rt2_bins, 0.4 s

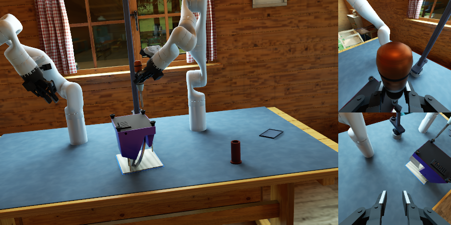R 420 -342 331, -34 35 -88, 54 84 12, 33. L 309 35 353, -59 -58 -56, -70 71 0, 35. Camera 1786 22 599, -96 8 -27, 11 99 -8

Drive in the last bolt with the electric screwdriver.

0 128 128 128 128 128 128 156 128 129 126 128 128 128 251
